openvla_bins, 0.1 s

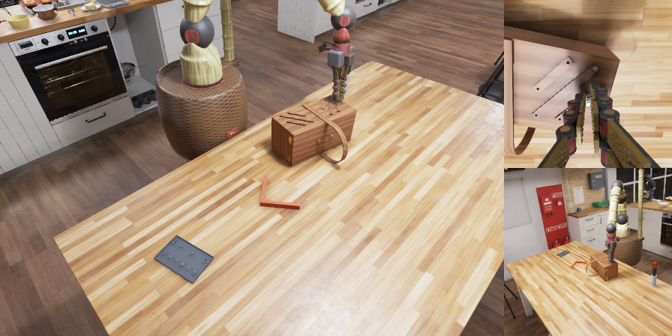R 327 -280 1253, 9 79 61, 71 -48 52, 6. Base. Camera 1587, -2 -74 -67

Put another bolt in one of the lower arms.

128 128 128 128 128 128 1 128 128 128
